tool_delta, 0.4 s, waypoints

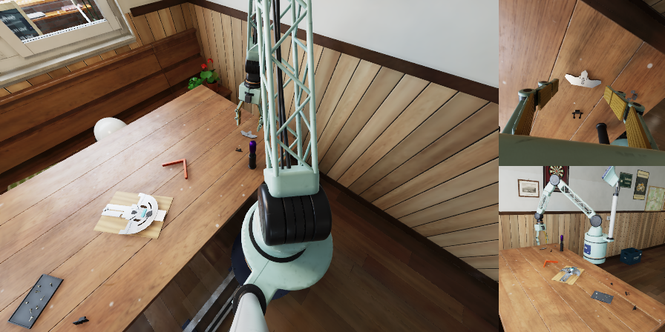R -4 728 771, -9 98 -18, 92 1 -38, 120. Base. Head -50 57. Camera 1571, 0 84 54, 100 0 0

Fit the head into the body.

R497501529500493505523 B500500500
